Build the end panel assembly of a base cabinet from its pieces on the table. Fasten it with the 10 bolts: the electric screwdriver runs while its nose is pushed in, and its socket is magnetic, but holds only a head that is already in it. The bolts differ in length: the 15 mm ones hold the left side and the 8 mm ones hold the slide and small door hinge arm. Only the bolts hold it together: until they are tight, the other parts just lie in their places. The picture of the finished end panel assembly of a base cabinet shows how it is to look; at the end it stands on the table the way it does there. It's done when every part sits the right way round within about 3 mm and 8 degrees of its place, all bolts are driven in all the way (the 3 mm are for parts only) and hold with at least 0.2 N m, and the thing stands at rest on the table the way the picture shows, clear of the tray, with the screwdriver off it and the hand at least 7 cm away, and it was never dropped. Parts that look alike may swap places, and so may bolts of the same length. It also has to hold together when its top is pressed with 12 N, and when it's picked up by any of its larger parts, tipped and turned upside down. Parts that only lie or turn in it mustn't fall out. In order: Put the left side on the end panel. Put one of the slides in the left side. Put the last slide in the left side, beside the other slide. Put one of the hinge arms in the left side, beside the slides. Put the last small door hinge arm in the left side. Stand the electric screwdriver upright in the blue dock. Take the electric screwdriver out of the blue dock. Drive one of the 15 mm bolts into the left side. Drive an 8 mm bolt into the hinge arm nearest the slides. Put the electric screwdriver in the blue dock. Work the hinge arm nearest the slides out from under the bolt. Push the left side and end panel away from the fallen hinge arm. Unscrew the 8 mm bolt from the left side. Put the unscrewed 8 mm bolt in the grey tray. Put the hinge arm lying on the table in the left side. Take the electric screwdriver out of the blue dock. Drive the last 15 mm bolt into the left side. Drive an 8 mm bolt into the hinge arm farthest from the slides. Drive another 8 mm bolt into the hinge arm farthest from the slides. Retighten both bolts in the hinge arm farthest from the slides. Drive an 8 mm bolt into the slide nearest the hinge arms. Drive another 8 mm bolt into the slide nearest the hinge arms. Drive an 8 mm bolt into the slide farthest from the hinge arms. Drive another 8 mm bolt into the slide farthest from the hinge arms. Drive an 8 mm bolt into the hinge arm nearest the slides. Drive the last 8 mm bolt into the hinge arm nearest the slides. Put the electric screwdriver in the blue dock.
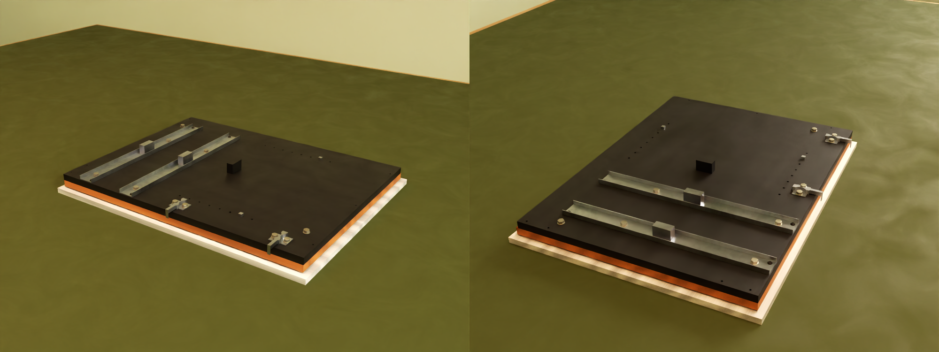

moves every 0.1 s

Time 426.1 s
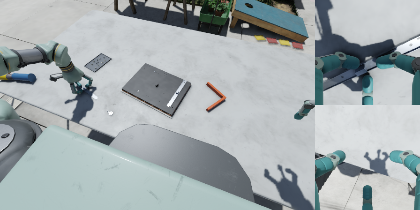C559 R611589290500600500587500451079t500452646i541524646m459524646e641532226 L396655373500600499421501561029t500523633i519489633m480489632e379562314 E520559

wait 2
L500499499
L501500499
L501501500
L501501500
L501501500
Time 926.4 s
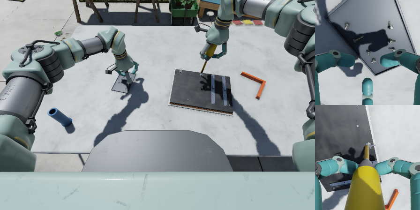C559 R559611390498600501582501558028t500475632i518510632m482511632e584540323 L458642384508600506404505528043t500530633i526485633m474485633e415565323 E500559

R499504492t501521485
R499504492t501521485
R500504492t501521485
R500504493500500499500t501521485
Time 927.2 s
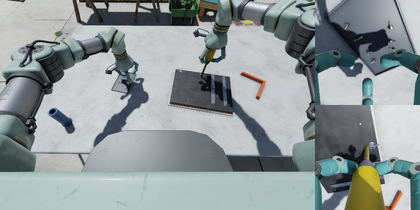C559 R559616387500600500582500558028t500475632i518510632m482511632e585542322 L458642384508600506404505528043t500530633i526485633m474485633e415565323 E500559

R500500500t501521485
Rt501521485
Rt501521485
Rt501521485i474482474
R500497498500500500500t501521485
Rt501521485
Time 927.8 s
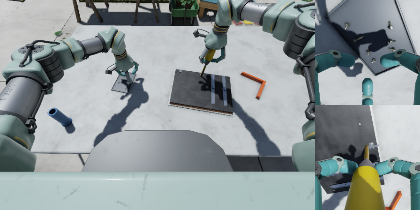C559 R559616388500600500582501558028t500475632i518510632m482510632e585542323 L458642384508600506404505529043t500530633i526485633m474485633e415565323 E500559

Rt501521485
Rt501521485
Rt501521485
Rt501521485
Rt501521485
R500498499t501521485
Rt501521485
Rt501521485
Rt501521485
Rt501521485
Rt501521485
Rt501521485
Rt501521485
Rt501521485
Rt501521485
Rt501521485
R500497499t501521485
Rt501521485
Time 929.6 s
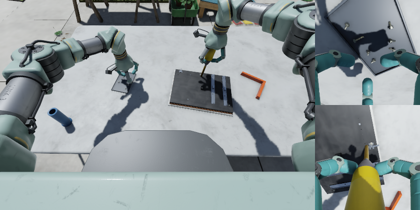C559 R560616388500600499582501558028t500475632i518510632m482510632e585543323 L458642384508600506404505528043t500530633i526485633m474485633e415565323 E500559

hold
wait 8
R499496498
R499495497
R499492497
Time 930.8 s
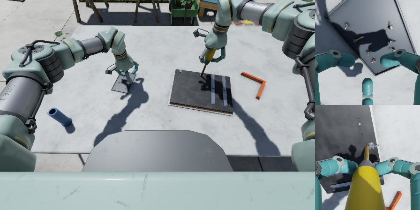C559 R559616388500600499582501558028t500475632i518510632m482511632e584542323 L458642384508600506404505528043t500530633i526485633m474485633e415565323 E500559

R499487497t501521485
R500484497t501521485i475482475
R500483498t501521485
R500487498t501521485
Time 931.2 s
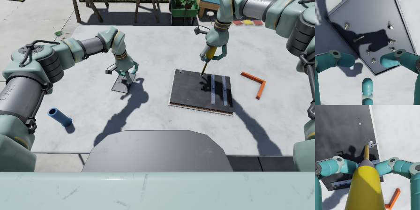C559 R563614388500600500582500558028t500475632i518510632m483511632e588541322 L461643384508600506404505528043t500530633i526485633m474485633e419566322 E500559

Rt501521485
Rt501521485
Rt501521485
Rt501521485
Rt501521485
Rt501521485
Rt501521485
Rt501521485
Rt501521485
Rt501521485
Rt501521485
Rt501521485
Rt501521485i474482474
Rt501521485
Rt501521485
Rt501521485i475482475
Rt501521485
Rt501521485
Rt501521485i474482474
Rt501521485
R499499497t501521485
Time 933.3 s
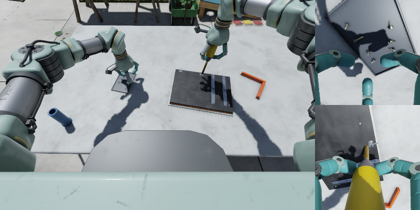C559 R560611388500600500582501558028t500475632i518510632m483511632e585539322 L458642384508600506404505528043t500530633i526485633m474485633e415565323 E500559

R499501497t501521485i475482475
R499504496t501521485
R499505496t501521485
R499506497t501521485i474482474
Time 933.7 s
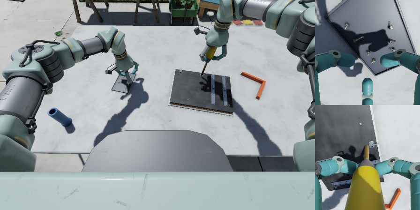C559 R559613388500600500582501558028t500475632i518510632m483511632e585540322 L458642384508600506404505528043t500530633i526485633m474485633e415565323 E500559

R499506497t501521485
R499506497t501521485
R499505498t501521485i475482475
R499503499t501521485
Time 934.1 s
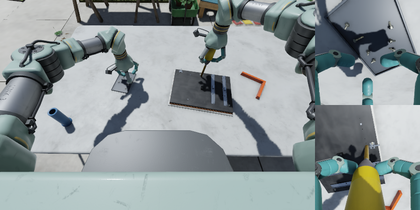C559 R562617387500600499582501558028t500475632i518510632m483511632e589543322 L461643384508600506404505528043t500530633i526485633m474485633e419566322 E500559

Rt501521485
R500499500t501521485i474482474
Rt501521485
Rt501521485
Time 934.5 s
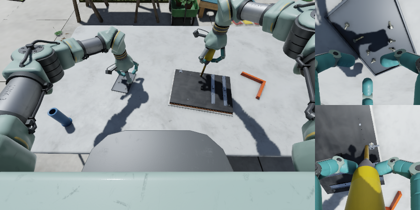C559 R562617387500600500582501558028t500475632i518510632m483511632e588544322 L461643384508600506404505528043t500530633i526485633m474485633e419566322 E500559

Rt501521485i475482475
Rt501521485
Rt501521485
Rt501521485i474482474
Rt501521485
Rt501521485
Rt501521485i475482475
Rt501521485
Rt501521485
R500496499t501521485i474482474
Rt501521485
Rt501521485
hold
Rt501521485
Rt501521485
Rt501521485
Rt501521485
Rt501521485
Rt501521485
R499497497t501521485
R499496496t501521485
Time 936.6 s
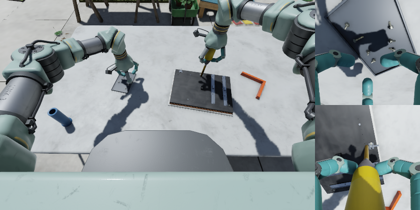C559 R559616388500600499582501558028t500475632i518510632m483511632e584542323 L458642384508600506404505528043t500530633i526485633m474485633e415565323 E500559

R499492496t501521485i475482475
R499488497t501521485
R499485497t501521485
R500484497t501521485i474482474
